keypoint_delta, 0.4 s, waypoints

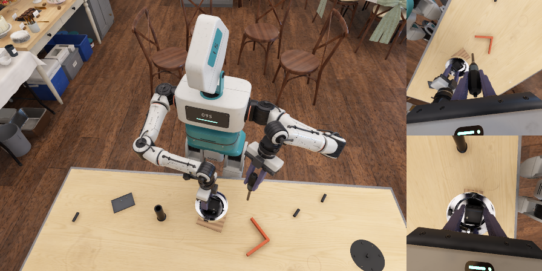R -13 1087 500, 0 100 0, 36 0 93, 56. L 159 880 472, -23 95 -21, 69 0 -73, 30. Base. Camera 2026, -2 77 63, 100 3 0

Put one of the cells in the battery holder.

R500468502499500500499500500 L500499500480500522520500479
